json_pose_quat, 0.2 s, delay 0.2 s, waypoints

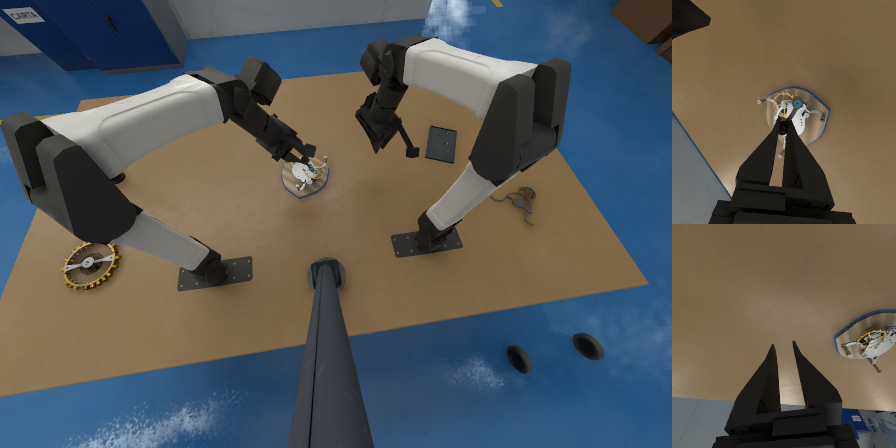R 325 -202 111, 19 11 -98, -49 87 0, 23. L 289 14 143, 17 -40 -90, -58 70 -42, 11. Camera -103 -9 621, 38 -6 -92, -15 -99 0
{"right": {"position": [0.325, -0.202, 0.111], "rotation": [0.105, -0.253, 0.961, 0.028], "gripper": 0.023}, "left": {"position": [0.289, 0.014, 0.143], "rotation": [0.018, -0.318, 0.922, -0.221], "gripper": 0.011}}

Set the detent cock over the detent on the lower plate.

{"left": {"position": [0.306, 0.028, 0.103], "rotation": [-0.006, -0.467, 0.881, -0.073], "gripper": 0.002}}
